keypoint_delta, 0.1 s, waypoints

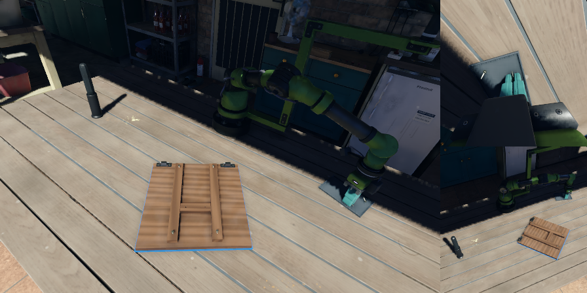R 455 577 494, 0 100 0, -83 0 -55, 6. Camera 593, 5 62 78, 100 -8 0

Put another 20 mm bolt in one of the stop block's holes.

R495490500495500497505500503
